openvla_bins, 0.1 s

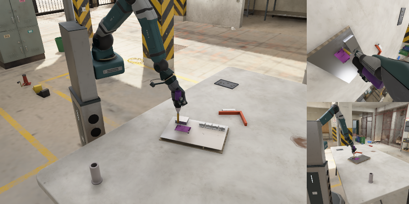R 144 28 1300, 21 86 -47, 66 24 72, 0, tips 71 93 78, 22 45 83, 5 40 72. Base. Camera 815, -4 -88 -48

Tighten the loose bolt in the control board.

128 129 128 128 128 128 0 128 128 128 128 128 128 128 128 128 128 128 128
